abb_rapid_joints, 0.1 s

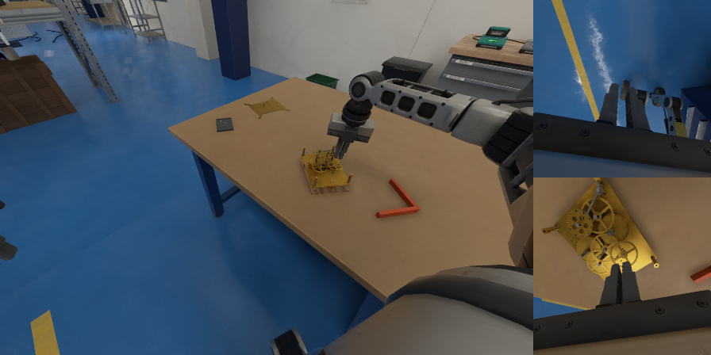R joints 66 68 -68 81 82 -85 53, 468 -446 120, 5 3 -100, -66 -74 -6, 4. L joints 62 59 -51 107 80 -108 41, 420 300 198, 0 1 -100, -1 -100 -1, 12. Torso joints 394. Base. Head -25 45. Camera 114 -34 510, 64 -30 -71, -42 -91 0
T_ROB_R: MoveAbsJ [65.7,67.7,-68.1,81.0,82.2,-84.5,53.2], vmax, fine, tool0;
T_ROB_R: g_MoveTo 3.6;
T_ROB_L: MoveAbsJ [62.2,58.7,-51.0,107.2,80.4,-108.3,41.4], vmax, fine, tool0;
T_ROB_L: g_MoveTo 12.2;
Set_torso [394.4];
Set_base [0.0,0.0,0.0];
Set_head [-24.7,45.0];

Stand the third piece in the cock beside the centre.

T_ROB_R: g_MoveTo 0.8;
Set_base [0.0,0.1,0.0];
Set_head [-24.6,45.0];
